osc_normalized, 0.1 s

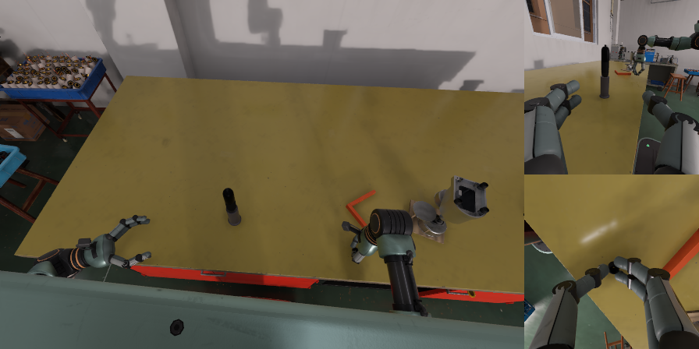R 348 -273 42, 1 0 -100, 92 -39 0, 7, tips 0 -12 146, 12 11 147, -12 12 146. L 296 363 141, 42 -91 3, -91 -42 0, 89, tips 0 54 146, 12 -53 147, -12 -52 147. Base. Camera 121 8 799, 54 5 -84, 10 -100 0

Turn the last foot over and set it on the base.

[0.011, -0.015, 0.032, -0.001, 0.000, 0.035, 1.00, 0.000, 0.000, 0.000, 0.000, 0.000, 0.000, 0.000, 0.000, 0.000, 0.000, 0.000, 0.000, 0.000, 0.000, 0.000, -0.42, 0.000, 0.000, 0.000, 0.000, 0.000, 0.000, 0.000, 0.000, 0.000, 0.000, 0.000, 0.000]
